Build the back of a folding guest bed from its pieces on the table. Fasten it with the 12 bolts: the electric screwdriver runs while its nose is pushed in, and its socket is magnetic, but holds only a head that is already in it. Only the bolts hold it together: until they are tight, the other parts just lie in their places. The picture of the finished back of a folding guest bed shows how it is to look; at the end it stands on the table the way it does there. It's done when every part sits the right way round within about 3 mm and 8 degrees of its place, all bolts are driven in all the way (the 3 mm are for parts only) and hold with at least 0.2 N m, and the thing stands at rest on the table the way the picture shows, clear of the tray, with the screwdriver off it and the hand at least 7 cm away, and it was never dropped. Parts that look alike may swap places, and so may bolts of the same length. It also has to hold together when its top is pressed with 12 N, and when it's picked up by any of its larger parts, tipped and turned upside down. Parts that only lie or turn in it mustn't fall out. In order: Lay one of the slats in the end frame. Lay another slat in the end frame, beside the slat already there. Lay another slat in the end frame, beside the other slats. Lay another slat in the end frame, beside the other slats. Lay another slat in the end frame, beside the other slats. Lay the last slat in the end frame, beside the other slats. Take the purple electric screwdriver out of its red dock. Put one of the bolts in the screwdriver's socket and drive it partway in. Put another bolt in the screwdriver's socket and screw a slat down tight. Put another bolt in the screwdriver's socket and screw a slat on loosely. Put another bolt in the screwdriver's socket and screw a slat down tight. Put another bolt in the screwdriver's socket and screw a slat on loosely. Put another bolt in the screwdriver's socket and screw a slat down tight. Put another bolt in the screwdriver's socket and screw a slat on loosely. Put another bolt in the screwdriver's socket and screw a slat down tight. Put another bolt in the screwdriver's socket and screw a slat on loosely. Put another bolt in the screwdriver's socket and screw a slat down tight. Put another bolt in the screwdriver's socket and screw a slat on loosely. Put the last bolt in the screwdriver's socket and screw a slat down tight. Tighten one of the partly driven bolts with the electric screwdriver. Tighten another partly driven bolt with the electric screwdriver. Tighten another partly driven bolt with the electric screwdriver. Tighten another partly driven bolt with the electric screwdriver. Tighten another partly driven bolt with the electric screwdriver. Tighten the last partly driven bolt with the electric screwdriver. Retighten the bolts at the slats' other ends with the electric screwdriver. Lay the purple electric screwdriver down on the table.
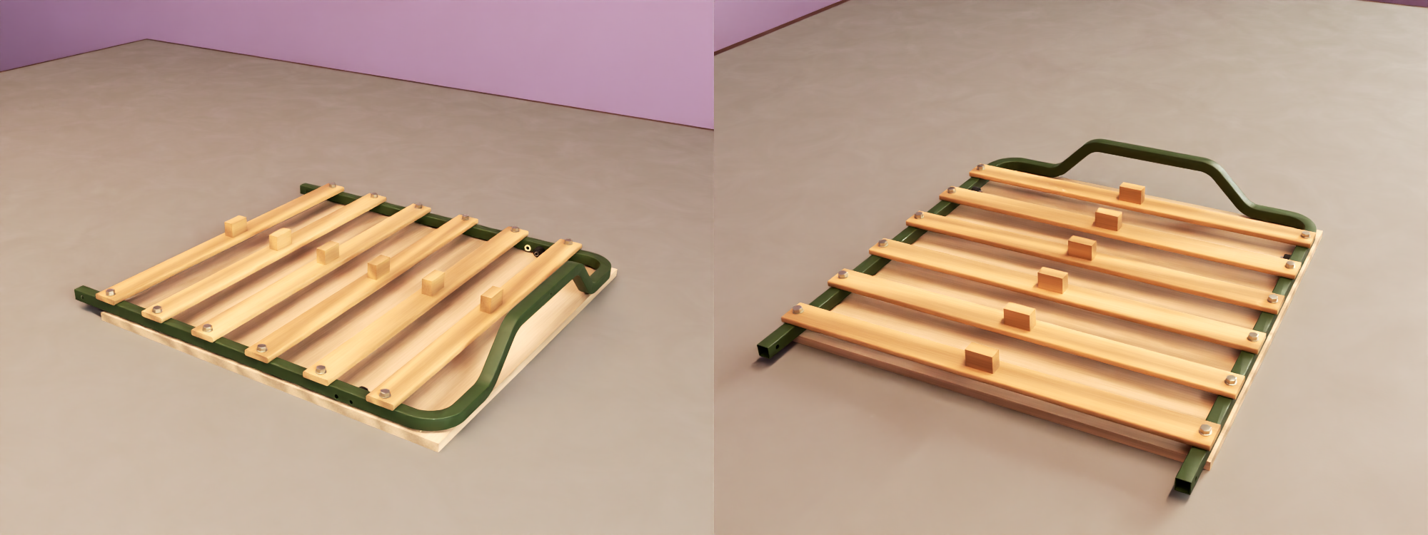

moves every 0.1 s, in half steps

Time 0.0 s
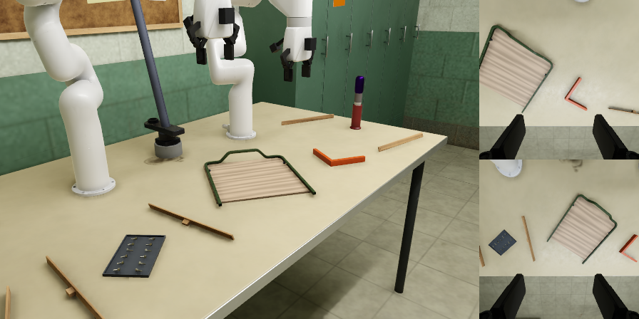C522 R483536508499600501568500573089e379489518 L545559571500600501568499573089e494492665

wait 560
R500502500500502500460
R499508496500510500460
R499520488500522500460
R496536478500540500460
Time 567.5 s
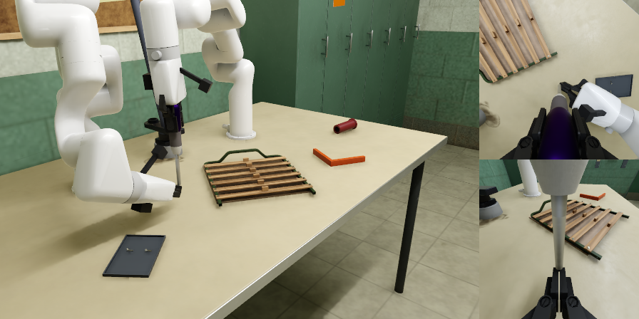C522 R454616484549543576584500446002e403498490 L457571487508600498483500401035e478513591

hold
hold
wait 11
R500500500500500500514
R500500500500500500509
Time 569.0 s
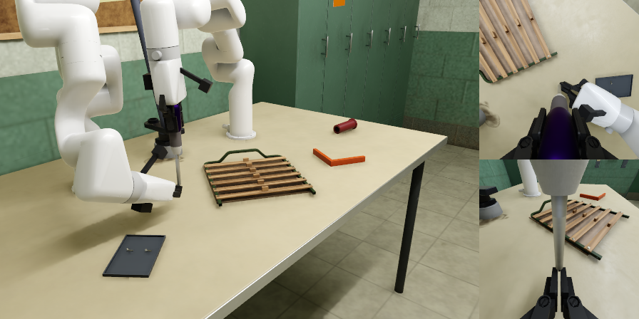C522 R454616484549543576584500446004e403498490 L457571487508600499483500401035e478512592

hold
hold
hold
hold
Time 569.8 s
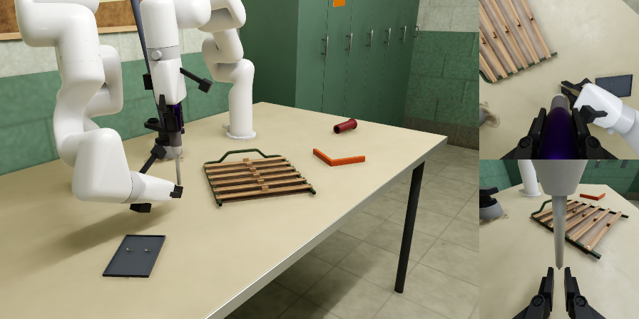C522 R453615483549543576584500446015e403498490 L457571487508600498483500401035e478512592

R485486471503508510500 L502480509
R484486467507514525500 L507476522500506500500
R487492467512522539494 L513482543500510500500
R494498466516534553500 L520490571501516502500
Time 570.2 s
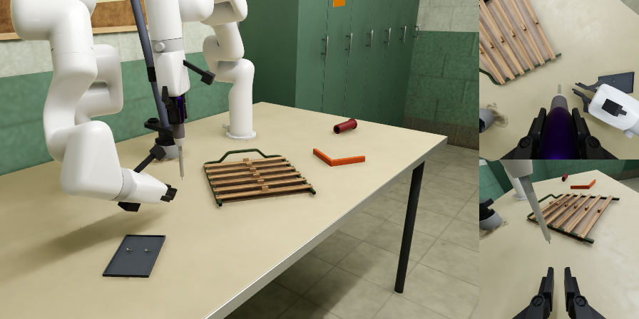C522 R451613477549548573576517438015e401496492 L459567492508600498479500402035e479507597

R497502467518542562500 L524500593501520502500
R500500467520548565500 L527510606500522500500
R498502468519552564500 L522514610502524499500
R500502470518554562500 L523514611502524499500
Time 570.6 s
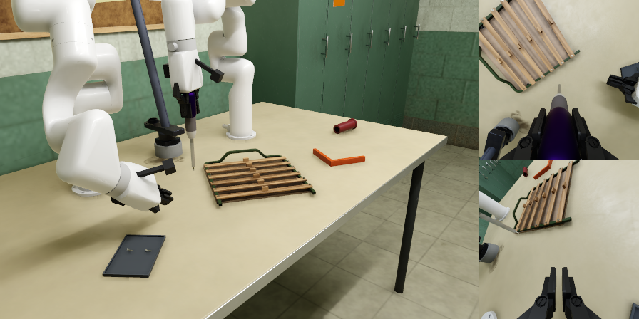C522 R450613470547561563528557423008e400494496 L465570516507600497462500408035e488494617

R500502470518556559500 L525512607500524500500
R498500471519558557500 L524516596501522502500
R498500471517560555500 L521522585503518500500
R497502470517564555500 L519524564502514499500
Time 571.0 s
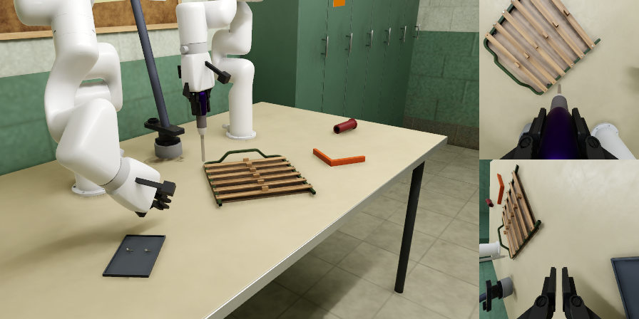C522 R450613464545572553469568433008e398493500 L470574535507600496448500414035e498489635

R498504471515564552500 L512524539500508500500
R500502470515568549500 L506522521
R500502470516570546500 L504516505
R497502470514572545500
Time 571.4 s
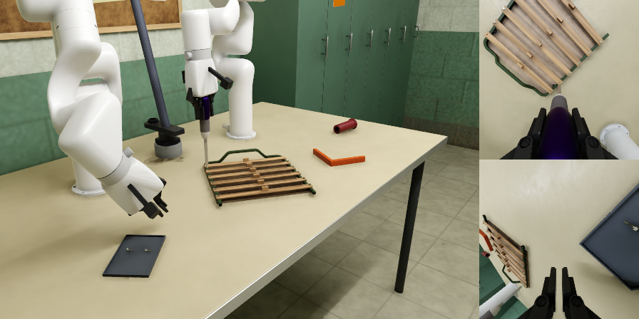C522 R450613457541581541422555470008e397491503 L471578539506600496446500416035e500488639

R498502468512572541500 L499502498
R498502468512574539500 L500498500
R495502468513578536500
R498500468510578533500 L500498500
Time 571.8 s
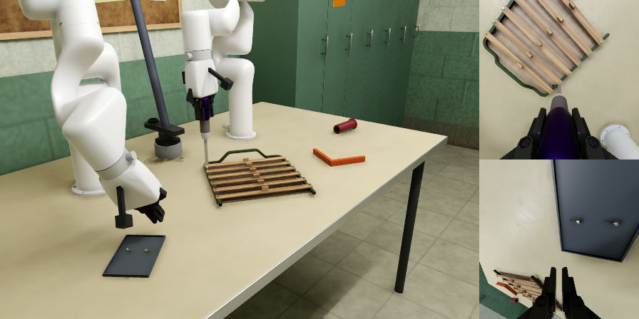C522 R450614450537589528408531523008e396491506 L471579539506600496446500416035e500488639

R498502468510578530500
R498502471508578527500
R497502470508582524500
R498502471506582521500
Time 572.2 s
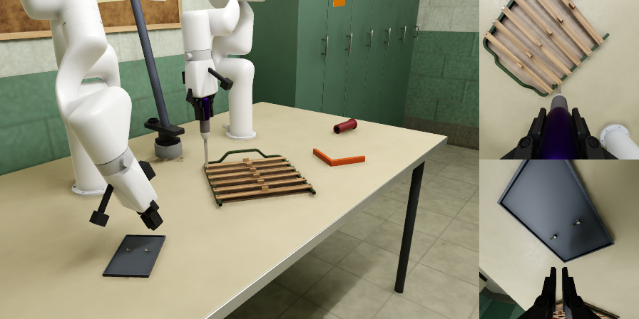C522 R449614443532594514433512573008e396490507 L471579539506600496446500416035e500488639

R500502470505582516500
R502504473505578514500
R500508474504576512500
R502512480502560509500
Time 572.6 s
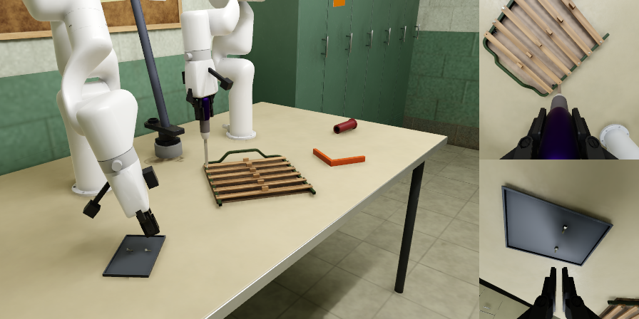C522 R449616437527596501481504598008e397490507 L471579539506600496446500416035e500488639

R503518485501544504500
R503518490500524500500
R504516495500510500500
hold
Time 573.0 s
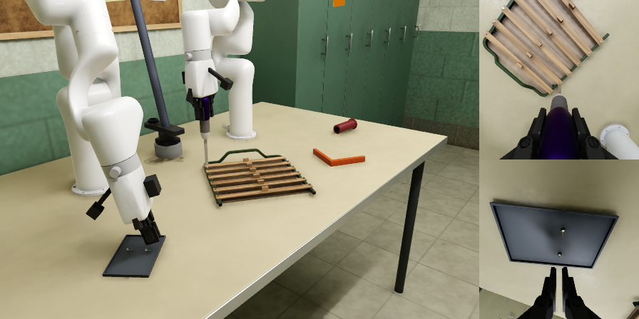C522 R449619435525597498496503600008e400491505 L471579539506600496446500416035e500488639

hold
hold
hold
hold
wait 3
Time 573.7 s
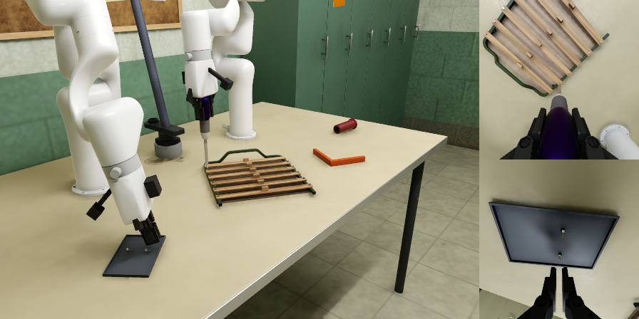C522 R449619435525597498496504600008e400492505 L471579539506600496446500416035e500488639

hold
hold
hold
hold
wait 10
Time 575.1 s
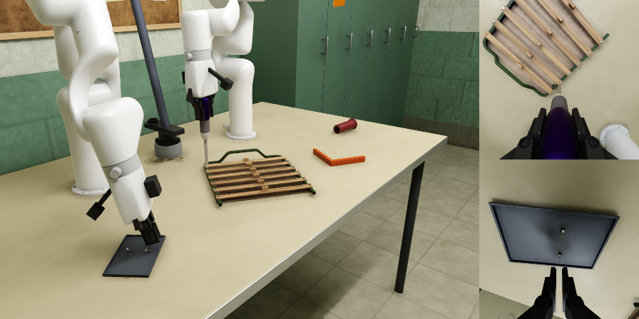C522 R449619435526597498496504600008e400492505 L471579539506600496446500416035e500488639

hold
hold
hold
hold
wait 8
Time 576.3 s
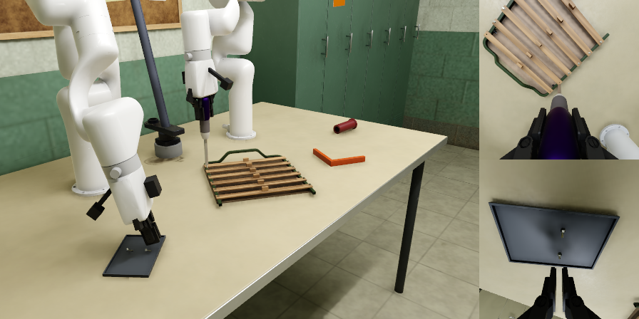C522 R449619435526597498496504600008e400492505 L471579539506600496446500416035e500488639

hold
hold
hold
hold
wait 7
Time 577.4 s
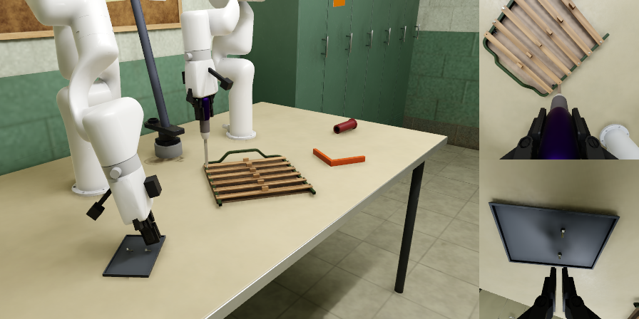C522 R449619435526597498496504600008e400492505 L471579539506600496446500416035e500488639

hold
hold
hold
hold
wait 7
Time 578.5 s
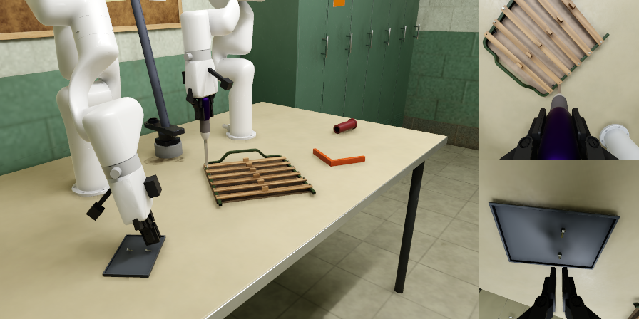C522 R449619435526597498496504600008e400492505 L471579539506600496446500416035e500488639

hold
hold
hold
hold
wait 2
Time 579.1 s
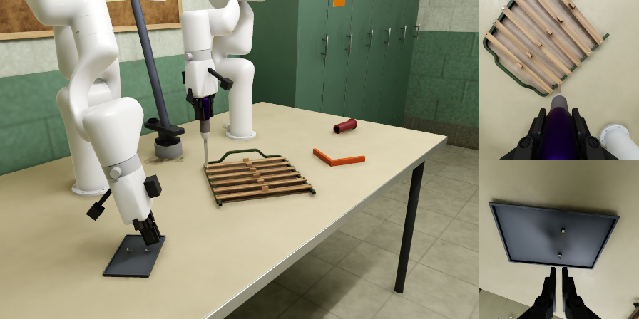C522 R449619435526597498496504600008e400492505 L471579539506600496446500416035e500488639

hold
L503502498
L505504496
L505506496
L502506499
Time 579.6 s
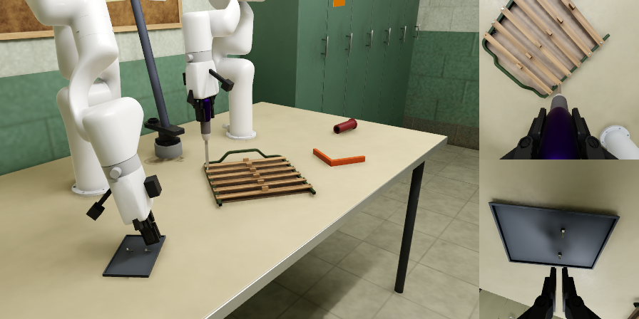C522 R449619435525597498496504600008e400492505 L472580538506600496446500416035e500488638

L502506499
hold
L500500500
hold
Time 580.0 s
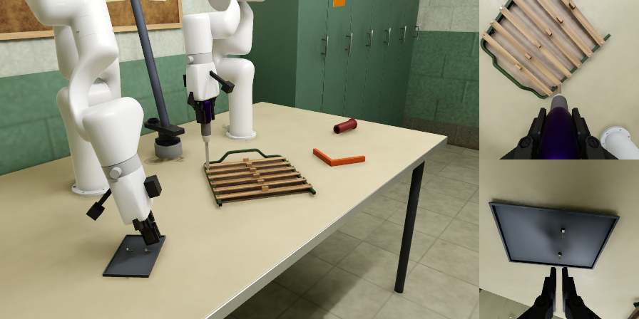C522 R449619435526597498496504600008e400492505 L472581538506600496446500416035e499488638

hold
L500498500500502500500
hold
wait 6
L500500500
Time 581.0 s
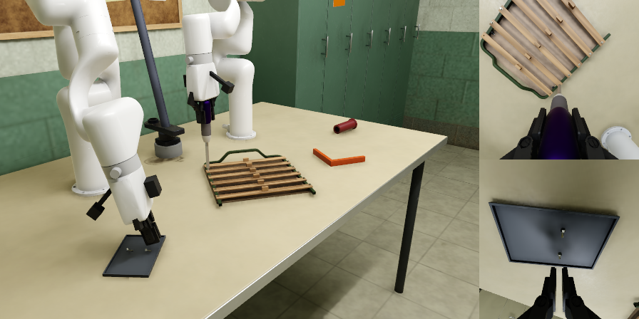C522 R449619435526597498496504600008e400492505 L472581538506600496446500416035e499488638

L500502500
hold
L500502500
L502502499
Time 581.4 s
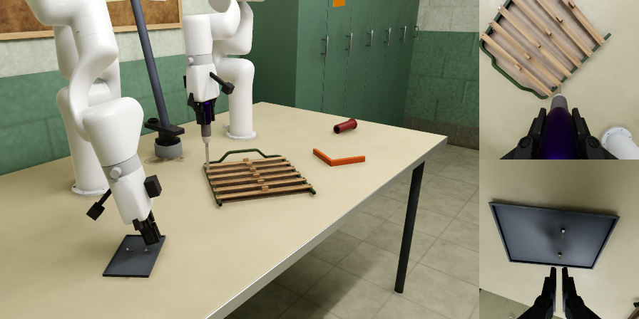C522 R449619435526597498496504600008e400492505 L472582538506600496446500416035e499488638

hold
L501498502
hold
L500498503
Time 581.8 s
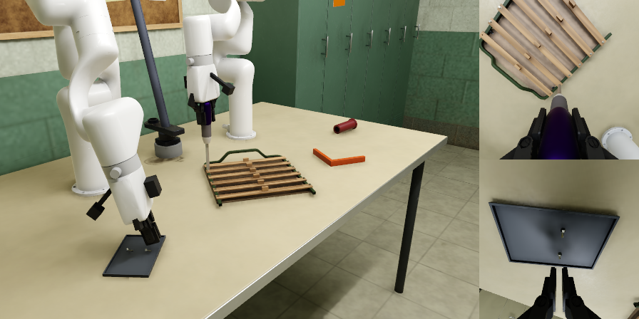C522 R449619435526597498496504600008e400492505 L472582539506600496446500416035e499488638

L498498501
L497498500
L496498498
L498500497
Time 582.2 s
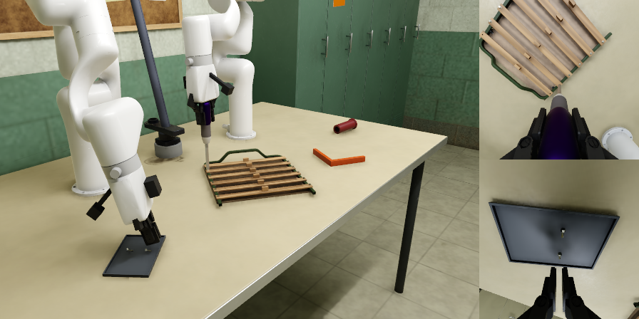C522 R449619435526597498496504600008e400492505 L472582539507600496446500416035e499488638

L500500497
hold
L503498500
hold
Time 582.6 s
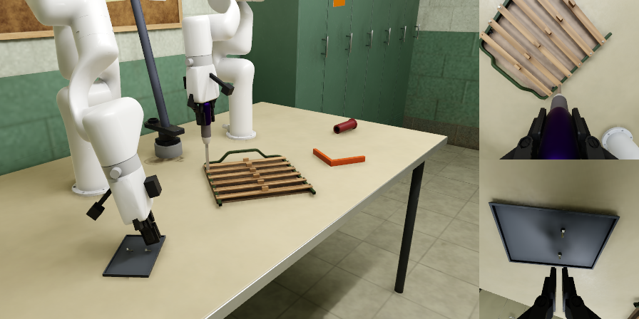C522 R449619435526597498496504600008e400492505 L472582538506600496446500416035e499488637

hold
L500498500
hold
hold
hold
hold
L500500500
L500502500
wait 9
L500504500
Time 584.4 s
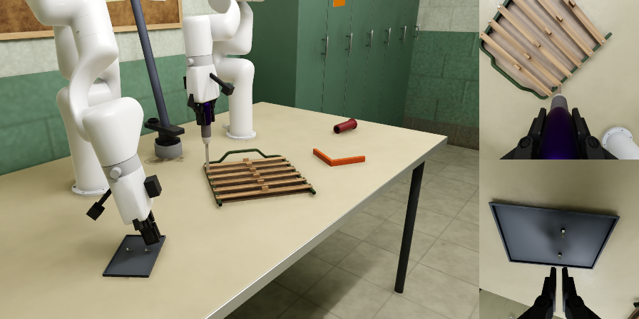C522 R449619435526597498496504600008e400492505 L472582538506600496446500416035e499488637

L500506500
L501508502
L501510502
L501510502
